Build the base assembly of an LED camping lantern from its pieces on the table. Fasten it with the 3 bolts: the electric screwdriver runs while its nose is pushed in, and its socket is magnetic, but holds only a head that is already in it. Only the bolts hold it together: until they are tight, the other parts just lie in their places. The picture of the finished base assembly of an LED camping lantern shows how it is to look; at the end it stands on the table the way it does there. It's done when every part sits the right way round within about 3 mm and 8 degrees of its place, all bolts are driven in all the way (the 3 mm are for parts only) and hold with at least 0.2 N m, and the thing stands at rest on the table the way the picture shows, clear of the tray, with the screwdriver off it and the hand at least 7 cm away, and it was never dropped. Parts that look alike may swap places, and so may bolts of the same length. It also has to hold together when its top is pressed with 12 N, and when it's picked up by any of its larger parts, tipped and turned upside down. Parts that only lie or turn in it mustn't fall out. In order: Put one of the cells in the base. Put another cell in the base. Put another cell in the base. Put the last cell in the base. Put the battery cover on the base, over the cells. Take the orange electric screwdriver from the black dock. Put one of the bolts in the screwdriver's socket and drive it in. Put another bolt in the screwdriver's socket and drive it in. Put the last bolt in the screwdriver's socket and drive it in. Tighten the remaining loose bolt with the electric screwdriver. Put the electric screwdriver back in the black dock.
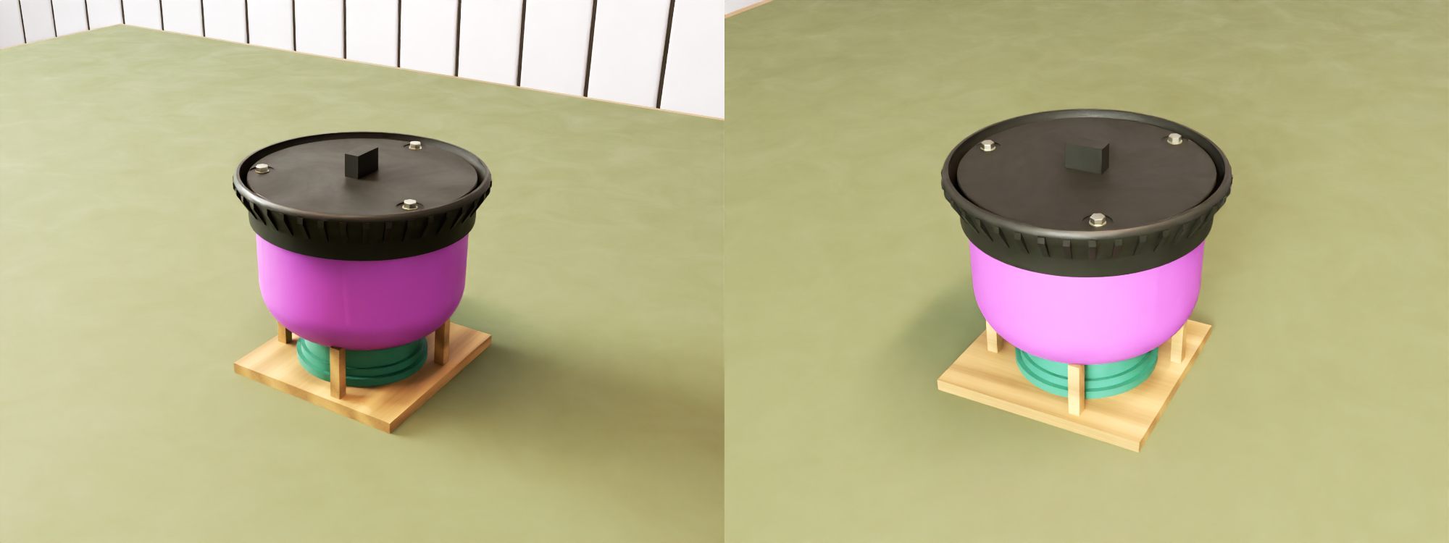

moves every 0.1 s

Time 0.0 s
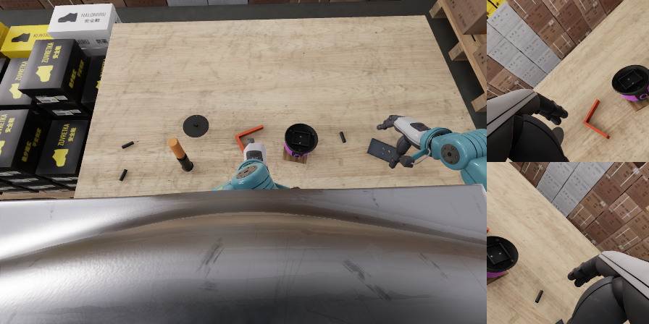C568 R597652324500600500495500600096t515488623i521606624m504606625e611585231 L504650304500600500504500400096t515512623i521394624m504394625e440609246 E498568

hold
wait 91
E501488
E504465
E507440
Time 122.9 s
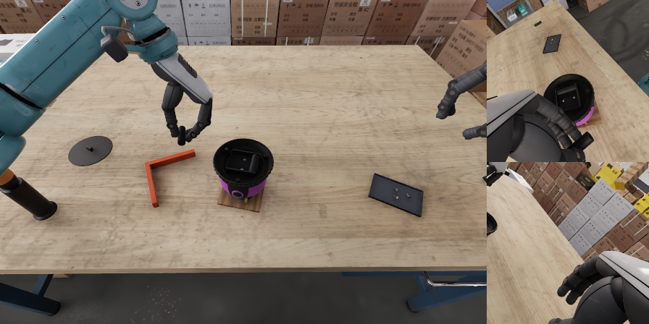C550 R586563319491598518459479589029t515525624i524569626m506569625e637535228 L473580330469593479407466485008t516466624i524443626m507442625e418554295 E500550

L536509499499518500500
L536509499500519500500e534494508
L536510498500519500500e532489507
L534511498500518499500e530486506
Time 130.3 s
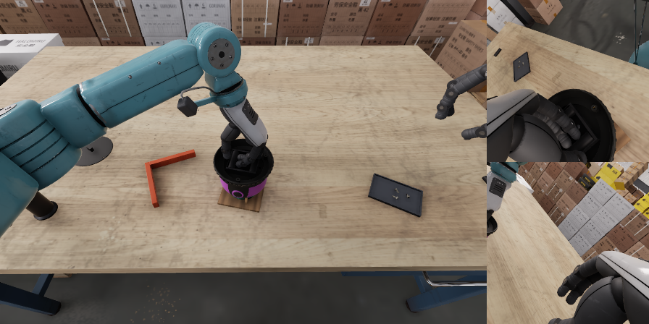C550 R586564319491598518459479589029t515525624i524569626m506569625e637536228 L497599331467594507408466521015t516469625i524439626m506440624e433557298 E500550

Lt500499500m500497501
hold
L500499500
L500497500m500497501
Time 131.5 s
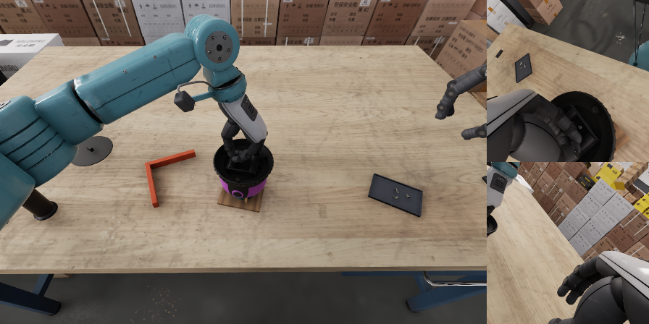C550 R586564319491598518459479589029t515525624i524569626m506569625e637536228 L496596331467594508408466520000t516456621i523446624m506445623e433555298 E500550

Lt500497500m500501500
Lt500497499i499503499
Lt500496499m500501500
Li499504499m500502500
Lt501496499
Li500504499
Li500504499
L500501500t501495498m500502499
Li499505498
L500502500
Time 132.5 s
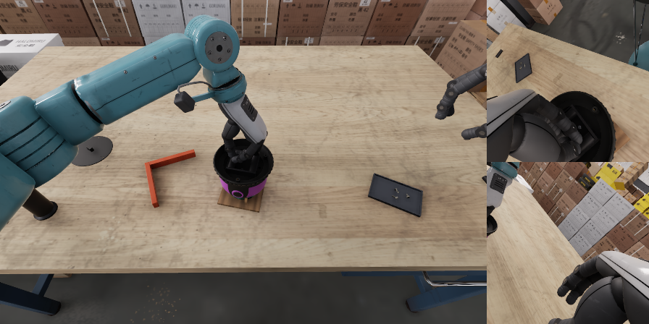C550 R586564319491598518459479589029t515525624i524569626m506569625e637536228 L496596331467594508408466520000t516455622i524447624m506446623e433555298 E500550

hold
L500502500i499504499
hold
L500501500
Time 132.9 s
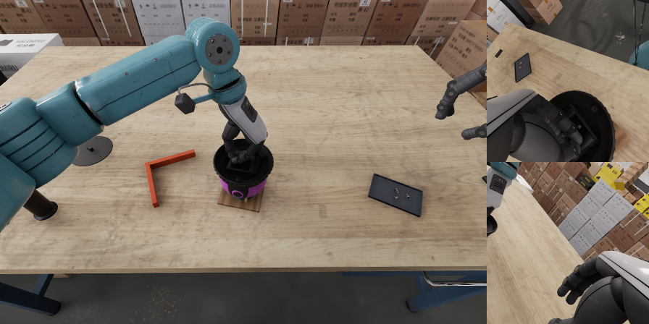C550 R586564319491598518459479589029t515525624i524569626m506569625e637536228 L496597331467594508408466520000t516456622i523447625m506447623e433556298 E500550

L499501500
L499502500
L500500500
hold
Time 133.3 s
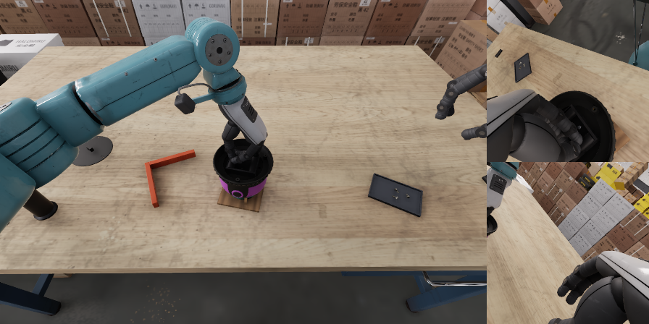C550 R586564319491598518459479589029t515525624i524569626m506569625e637536228 L496597331467594508408466520000t516456622i523448625m506447623e433556298 E500550

hold
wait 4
L500495501t501497499i499503499m500501500
L500488501t500502501i500499500m500499501
L500483500t500512503i501491501m500491502
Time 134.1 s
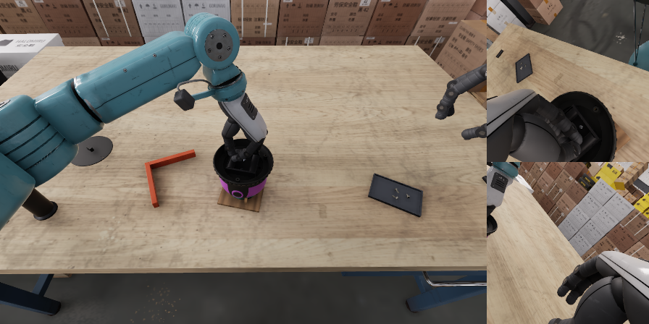C550 R586564319491598518459479589029t515525624i524569626m506569625e637536228 L496595331467594508408466520000t516456622i523447625m507446624e433555298 E500550

L500482499t500510503i501493501m500495502
L500484500t500510501i500492500m500493501
L500487500t500511500i500490500m500491500
L500493500t500510500i500491500m500491500
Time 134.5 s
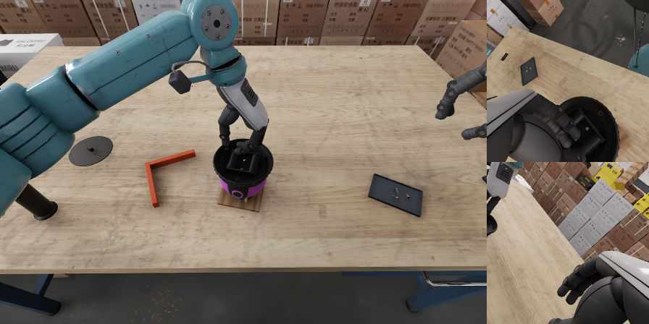C550 R586564319491598518459479589029t515525624i524569626m506569625e637536228 L496589331467594508408466520013t515467624i524439625m507439625e433551299 E500550

hold
hold
L500500500
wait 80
R501501500 L500499500
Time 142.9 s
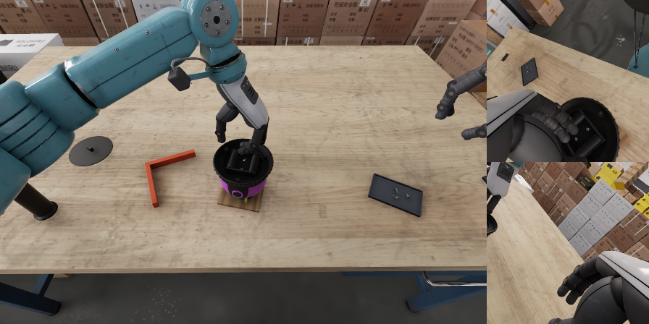C550 R586564319491598518459479589029t515525624i524569626m506569625e637536228 L496587331467594508408466520030t515476624i524431625m507431625e433551299 E500550

R507505500498505501500 L497492500
R515510501495511502500 L494483500499498499500
R521513501493515503500 L488481499498493495500
R524515501493516503500 L482485498497488492500
